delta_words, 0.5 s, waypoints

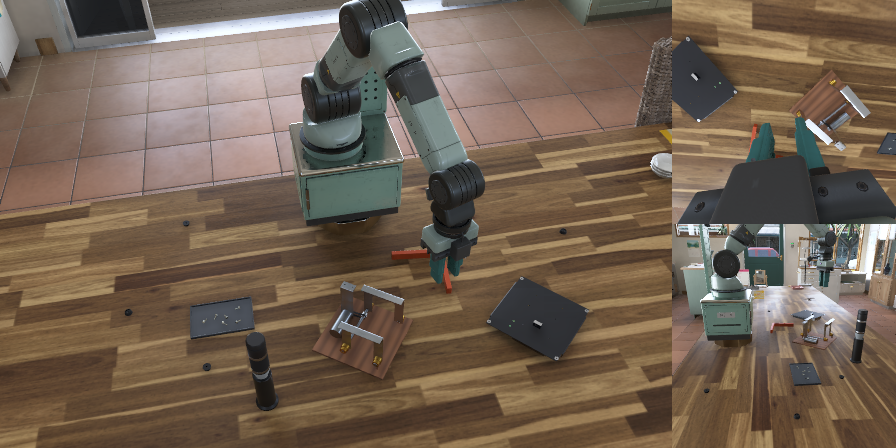R 185 947 830, 0 100 0, -89 0 -45, 28. Camera 1213, -2 70 71, 100 3 0

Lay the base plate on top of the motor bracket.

R right 161 down 115 away 28 ccw 17
